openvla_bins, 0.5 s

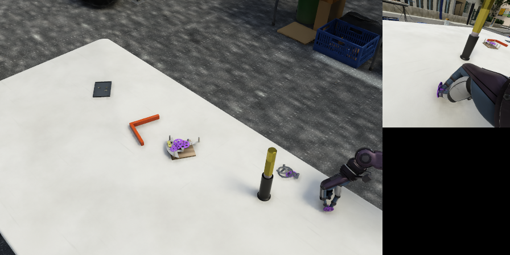R 464 264 1417, -5 97 22, -99 -8 12, 0, tips 12 32 105, 13 47 106, 5 37 59, -8 34 52, -18 34 47. Base. Camera 1164, 1 -75 -66

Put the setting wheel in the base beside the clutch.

129 131 134 88 133 142 0 128 128 128 128 128 128 128 128 128 128 128 128 128 128 128 128 128 128
